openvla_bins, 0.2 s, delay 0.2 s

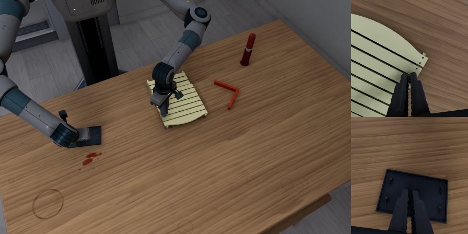R -417 84 1270, -11 8 99, 98 -14 12, 8. L -51 -20 1321, -2 57 82, -54 69 -48, 6. Base. Camera 1133, 2 -57 -82

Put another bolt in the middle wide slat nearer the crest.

128 128 128 128 128 128 18 128 129 129 128 128 128 8 128 128 128
